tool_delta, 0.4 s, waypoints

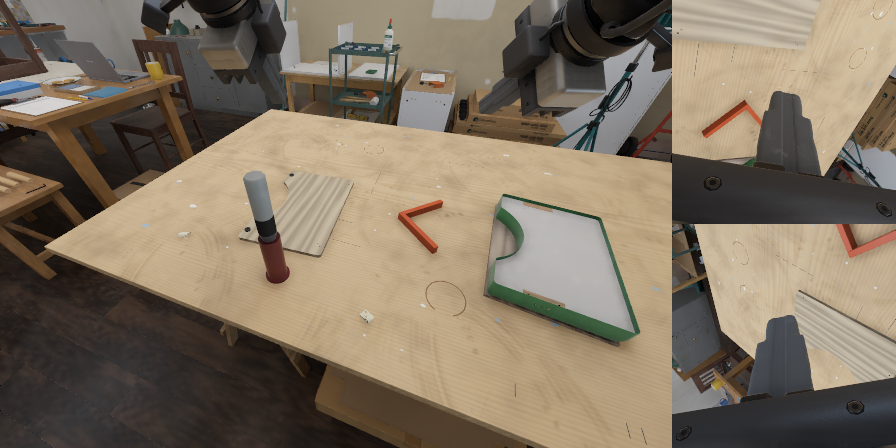R 216 117 381, -10 71 69, 3 70 -71, 0. L -89 114 422, 20 84 50, 20 -53 82, 0. Base. Head 4 42. Camera 428, 0 67 74, 100 0 0

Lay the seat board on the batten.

R469491512500496495500 L531488490500503495500 B500500501 E499500
